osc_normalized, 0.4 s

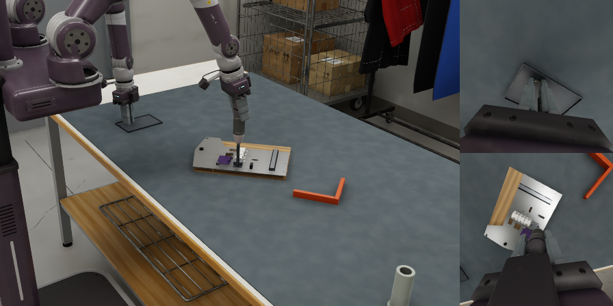R 528 -265 197, 25 -5 -97, -16 -99 1, 36. L 409 255 16, 2 -5 -100, 91 42 0, 13. Base. Camera -430 -1482 845, 54 71 -45, 80 -59 2

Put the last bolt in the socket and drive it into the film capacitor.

[0.000, 0.000, 0.000, 0.000, 0.000, 0.000, 0.44, 0.001, -0.023, 0.059, 0.000, 0.000, 0.000, 0.84, 0.000, 0.000, 0.000]
